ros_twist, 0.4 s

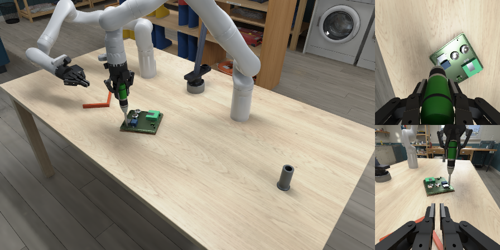R 492 -302 139, -24 94 -24, 97 25 0, 8. L 484 -11 195, 1 0 -100, -100 8 -1, 39. Camera 1103 897 831, -60 -52 -61, -66 75 0

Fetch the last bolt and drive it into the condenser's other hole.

right_twist: {linear: {x: 0.000, y: 0.000, z: 0.000}, angular: {x: 0.00, y: 0.00, z: 0.00}}
right_gripper: {position: 0.009}
left_twist: {linear: {x: 0.000, y: 0.004, z: -0.015}, angular: {x: 0.00, y: 0.00, z: 0.00}}
left_gripper: {position: 0.030}
